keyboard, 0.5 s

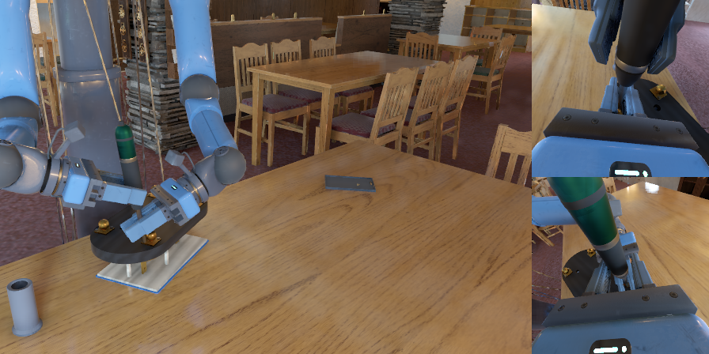R -224 361 788, 81 38 44, 47 3 -88, 38. L -234 438 783, -75 40 -52, -56 3 83, 14. Base. Camera 573, 1 38 92, 100 -3 0

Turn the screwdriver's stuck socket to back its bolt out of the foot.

R> d1 i1 j1 x1 L> d2 s3 q7 x14
